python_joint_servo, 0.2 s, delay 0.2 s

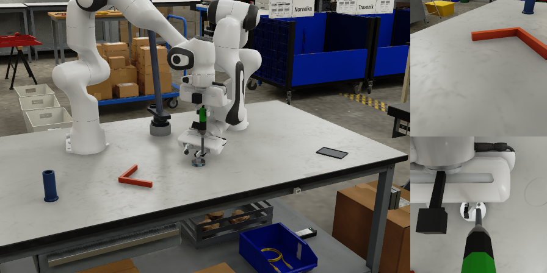R joints 24 5 22 131 -3 45 -71, 423 14 220, 0 0 -100, 87 49 0, 27. L joints 28 30 13 147 161 64 -6, 384 -14 39, 47 -82 -34, -87 -50 -1, 40. Camera 1992 -767 749, -84 42 -34, 45 89 1
right.servo_j([0.421, 0.080, 0.382, 2.290, -0.048, 0.778, -1.243])
right.gripper.move(0.027)
left.servo_j([0.488, 0.526, 0.234, 2.557, 2.813, 1.123, -0.100])
left.gripper.move(0.040)

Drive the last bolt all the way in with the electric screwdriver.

right.servo_j([0.424, 0.080, 0.386, 2.287, -0.046, 0.782, -1.239])
right.gripper.move(0.000)
left.servo_j([0.488, 0.533, 0.235, 2.553, 2.811, 1.122, -0.096])
